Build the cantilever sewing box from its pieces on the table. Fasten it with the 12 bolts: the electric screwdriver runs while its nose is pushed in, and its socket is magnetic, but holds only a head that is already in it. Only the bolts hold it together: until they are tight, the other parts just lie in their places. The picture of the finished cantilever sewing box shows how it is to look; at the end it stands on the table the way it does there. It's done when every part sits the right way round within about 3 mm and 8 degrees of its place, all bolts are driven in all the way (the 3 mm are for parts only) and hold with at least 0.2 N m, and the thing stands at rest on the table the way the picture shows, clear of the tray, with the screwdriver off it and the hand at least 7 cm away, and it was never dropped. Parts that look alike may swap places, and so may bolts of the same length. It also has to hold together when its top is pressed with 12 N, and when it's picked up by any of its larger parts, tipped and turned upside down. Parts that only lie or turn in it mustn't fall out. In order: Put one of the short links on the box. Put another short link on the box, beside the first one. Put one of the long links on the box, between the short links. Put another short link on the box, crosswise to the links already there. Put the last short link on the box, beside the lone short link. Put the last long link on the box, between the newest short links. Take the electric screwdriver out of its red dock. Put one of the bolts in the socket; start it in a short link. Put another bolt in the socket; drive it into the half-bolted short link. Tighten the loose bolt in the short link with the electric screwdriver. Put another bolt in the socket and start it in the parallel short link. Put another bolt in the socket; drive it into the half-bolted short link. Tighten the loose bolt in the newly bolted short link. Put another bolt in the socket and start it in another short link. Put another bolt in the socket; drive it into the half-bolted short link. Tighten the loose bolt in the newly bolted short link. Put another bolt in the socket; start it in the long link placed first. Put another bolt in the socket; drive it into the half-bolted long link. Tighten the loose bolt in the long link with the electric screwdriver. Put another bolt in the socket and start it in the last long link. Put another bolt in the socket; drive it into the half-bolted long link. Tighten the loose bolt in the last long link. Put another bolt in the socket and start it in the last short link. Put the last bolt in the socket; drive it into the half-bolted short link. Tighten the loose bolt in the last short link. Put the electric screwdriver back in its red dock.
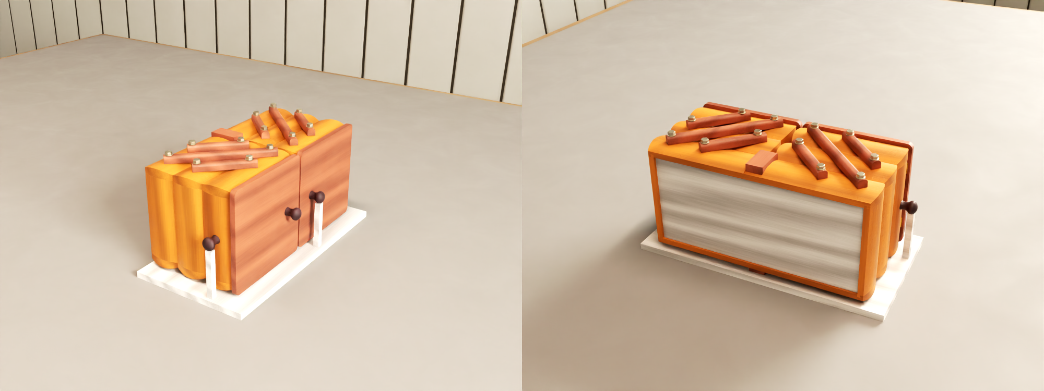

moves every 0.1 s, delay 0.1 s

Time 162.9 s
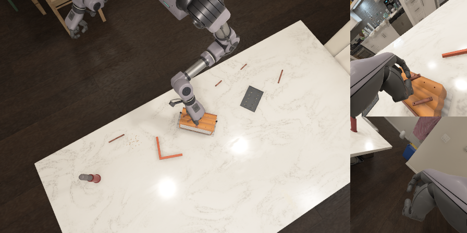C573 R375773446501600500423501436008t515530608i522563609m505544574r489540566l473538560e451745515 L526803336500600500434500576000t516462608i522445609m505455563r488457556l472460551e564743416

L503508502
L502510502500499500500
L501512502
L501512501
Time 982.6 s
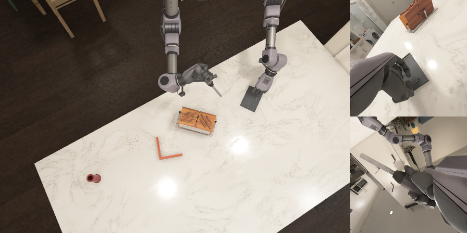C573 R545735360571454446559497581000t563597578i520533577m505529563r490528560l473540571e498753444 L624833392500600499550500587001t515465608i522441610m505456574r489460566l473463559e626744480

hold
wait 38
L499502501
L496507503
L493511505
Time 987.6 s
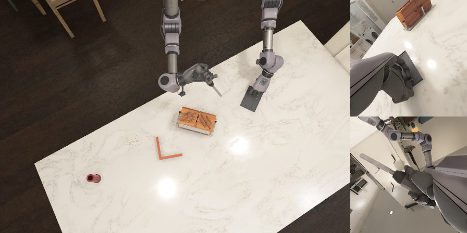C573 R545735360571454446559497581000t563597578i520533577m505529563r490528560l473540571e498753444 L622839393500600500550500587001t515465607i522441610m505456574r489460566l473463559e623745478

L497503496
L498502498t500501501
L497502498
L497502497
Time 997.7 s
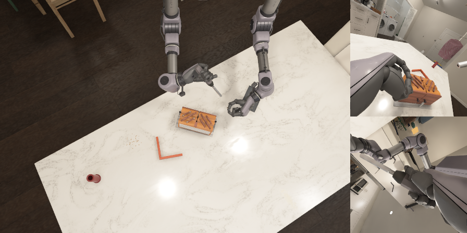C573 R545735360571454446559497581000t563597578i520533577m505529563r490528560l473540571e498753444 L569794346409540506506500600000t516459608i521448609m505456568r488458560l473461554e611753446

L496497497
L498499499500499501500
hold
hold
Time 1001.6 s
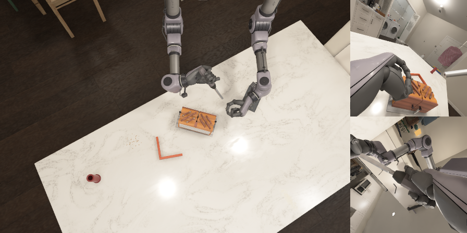C573 R550739359571457445562501579000t563597578i520533577m505529563r490528560l473540571e500753443 L567792345406534500500500600000t516459608i521448609m505456568r488458560l473461554e609753447

R514512495499503506500 L498498502498495502500
R515512496500503506500 L499498501499495502500
R515513496500503506500 L499498500499496502500
R514513495499503505500
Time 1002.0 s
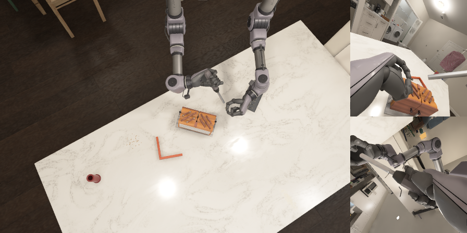C573 R556745356572462442565508576000t563597578i520533577m505529563r490528560l473540571e505753443 L567791345405531492492503600000t516459608i521448609m505456568r488458560l473461554e607753451

R512511496499503505500 L499500500499498501500
R509508497500502504500
R506505498500501503500
R503502498
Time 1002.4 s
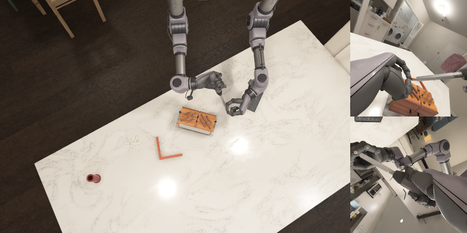C573 R560749355572465440567512573000t563597578i520533577m505529563r490528560l473540571e507752443 L567791345405530490490503599000t516459608i521448609m505456568r488458560l473461554e607753451

L500499500
hold
hold
hold
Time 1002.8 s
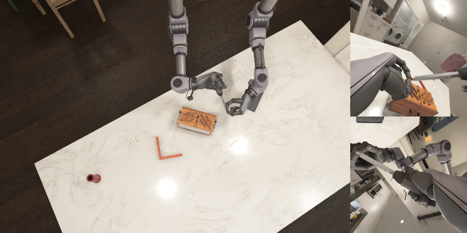C573 R561749355572465440567513573000t563597578i520533577m505529563r490528560l473540571e507752443 L567791345405530490491503599000t516459608i521448609m505456568r488458560l473461554e607753451

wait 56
L500500500500500501500
L500499500501500503500
L500498500501500505500
L499498501500500506500
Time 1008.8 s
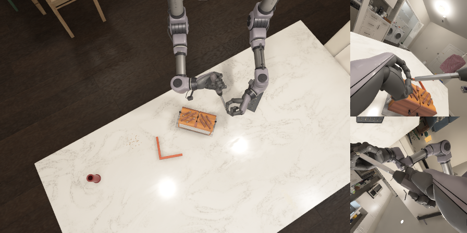C573 R561749355572465440567513573000t563597578i520533577m505529563r490528560l473540571e507752443 L567790345404528490490502600000t516459608i521448609m505456568r488458560l473461554e607753451

L498498501500500504500
L499498501
L499498501
hold
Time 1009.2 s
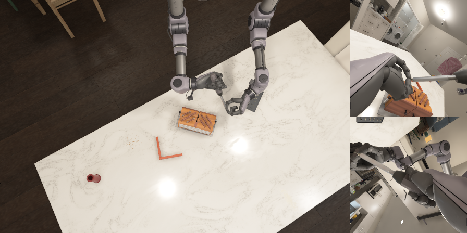C573 R561749355572465440567513573000t563597578i520533577m505529563r490528560l473540571e507752443 L566789346403523490490502600000t516459608i521448609m505456568r488458560l473461554e608753451

L499499500500499501500
L499499500499498502500
L499499501499499500500
L500499501501503498500
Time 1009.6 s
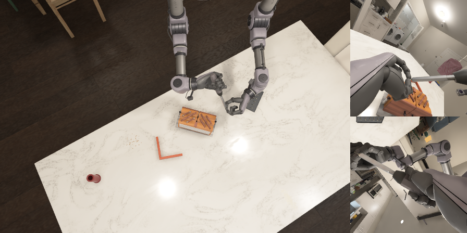C573 R561749355572465440567513573000t563597578i520533577m505529563r490528560l473540571e507752443 L566789346403522489489502599000t516459608i521448609m505456568r488458560l473461554e608753452

L500498500502504498500
L500498500501501500500
L499499500499498501500
L499499501
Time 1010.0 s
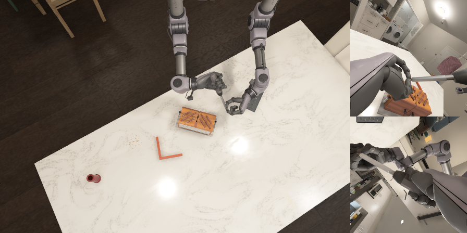C573 R561749355572466440567513573000t563597578i520533577m505529563r490528560l473540571e507752443 L566788346403523491491501600000t515459608i521448609m505456568r488458560l473461554e608753452

hold
hold
hold
hold
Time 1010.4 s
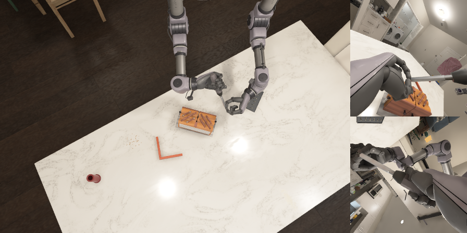C573 R561749355572465440567513573000t563597578i520533576m505529563r490528560l473540571e507752443 L566788346403523490490502600000t516460608i521448608m505456568r488458560l473461554e607753452

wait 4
L500501499m500500499
Lm500500498r500500499l500500499
Lt501499499i500503498
L500501499
L501502499i500502499
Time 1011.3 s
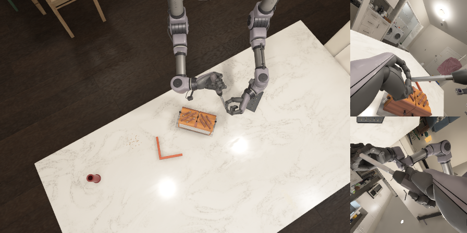C573 R561749355572465440567513573000t564597578i520533576m505529563r490528560l473540571e507752443 L566788346403523490490502600000t516460608i521448608m505456566r488458559l473461554e607753452

L501502499m500500501
L501502499t500499500i500501499r500500501l500500501
L501503499
L502503499m500500501
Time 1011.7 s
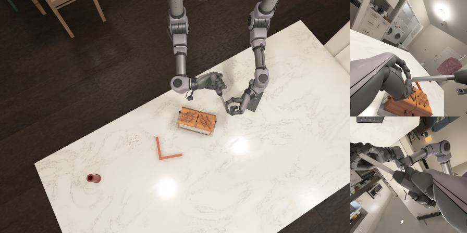C573 R561749355572465440567513573000t564597578i520533576m505529563r490528560l473540571e507752443 L566789346403523490490502600000t516460608i521448608m505456567r488458559l473461554e608753451

L502502499r500500501
L502501499m500500501l500500501
hold
Lm500500501
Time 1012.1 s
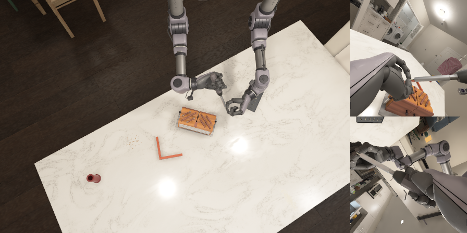C573 R561749355572465440567513573000t564597578i520533576m505529563r490528560l473540571e507752443 L567790345403523490490502600000t516460608i521448608m505456568r488458560l473461555e609753451

Li500501500r500501501
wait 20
L500501500
Li500501500
L503502499t500501500i500499500
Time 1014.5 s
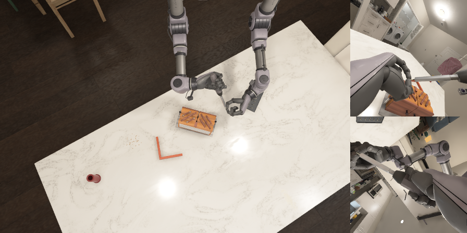C573 R561749355572465440567513573000t563597578i520533576m505529563r490528560l473540571e507752443 L567790345403523490490502600000t516460608i521448608m505456569r489459561l473461555e609753451

L507501499
L510500499t500502500i500498500
L510499500500499501500t500503500i501496500m500500503r500500502l500501502
R500500499501500501500 L509499500499497502500i501496501m500500504r500500503l500501503
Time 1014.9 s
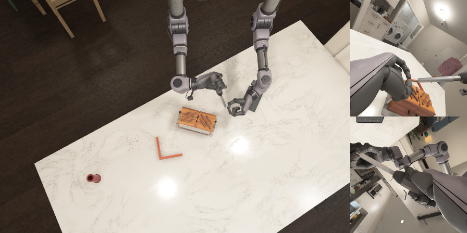C573 R561749355572465440567513573000t563597578i520533576m505529563r490528560l473540571e507752443 L570790345403522490490502599000t516462608i521446608m505456569r489459562l473461556e612753450

R498501497502501501500 L507499501497494502500m500500504r500500504l500501503
R495502493504502503500 L504499502496492503500t499502501i500497501
R490507486507505505500 L502499502496492504500t500502500m500500502l500500501
R487511478511507508500 L501499501497494503500l500500501
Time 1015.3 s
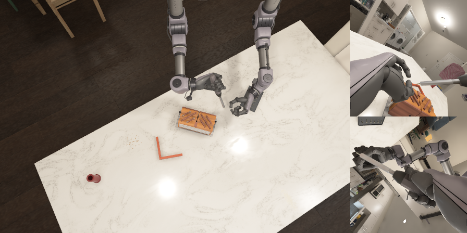C573 R559750353572470437568512572000t563597578i520533576m505529563r490528560l473540571e506753443 L572790345404519481481505598000t515464608i522443610m505456573r489459566l473462559e613752453

R484516471514509510500 L501499500498496502500t500501500
R482518466516511512500
R481521465518512513500
R482520466518512513500
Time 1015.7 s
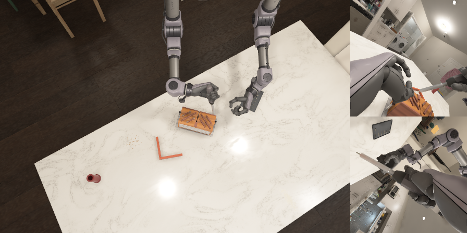C573 R551760338564498423577508563000t564597578i520533576m505529563r490528560l473540571e498753437 L573790345404516476476507597002t515466608i522442610m505456574r489459566l473462559e613752455

R484519469516511512500
R486517474514510510500
R490515481511508508500
R493513488507505505500
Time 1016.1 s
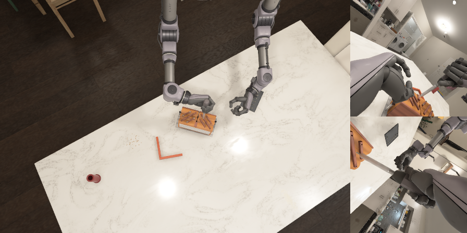C573 R545768326551522417584508554000t564597578i520533576m505529563r490528560l473540571e495752430 L572789345404516476476507597002t515466608i522442610m505456574r489459566l473462559e613752455

R497509495503502503500
R499506498
R500502500
R500500500501500500500
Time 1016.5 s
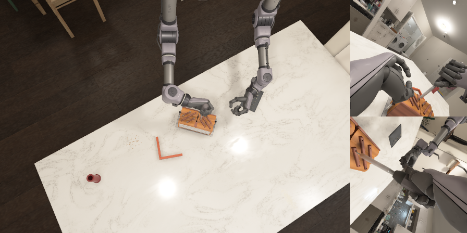C573 R544771325549525417585508552000t564597578i520533576m505529563r490528560l473540571e494752429 L573790345404516476477507597002t515466608i522442610m505456574r489459566l473462559e613752455

hold
hold
hold
hold
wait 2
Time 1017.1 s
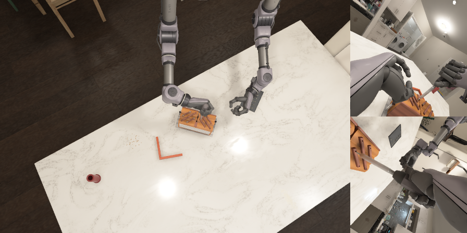C573 R544771325549525417585508552000t564597578i520533576m505529563r490528560l473540571e494752429 L573789345404516476477507597002t515466608i522442610m505456574r489459566l473462559e613752455

hold
hold
hold
hold
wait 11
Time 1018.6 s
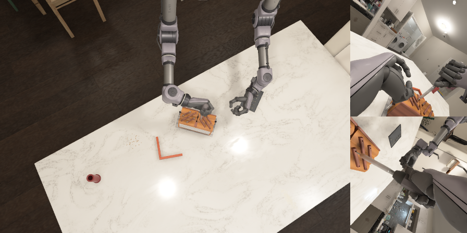C573 R544771325549525417585508552000t564597578i520533576m505529563r490528560l473540571e494752429 L573790345404516476477507597002t515466608i522442610m505456574r489459566l473462559e613752455

hold
hold
hold
hold
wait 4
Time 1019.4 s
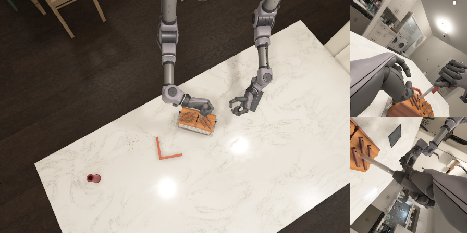C573 R544771325549525417585508552000t564597578i520533576m505529563r490528560l473540571e494752429 L573790345404516476477507597002t515466608i522442610m505456574r489459566l473462559e613752455

hold
hold
hold
hold
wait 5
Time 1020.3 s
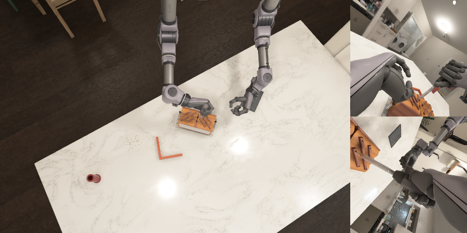C573 R544771325549525417585508552000t564597578i520533576m505529563r490528560l473540571e494752429 L573790345404516476477507597002t515466608i522442610m505456574r489459566l473462559e613752455

hold
hold
hold
hold
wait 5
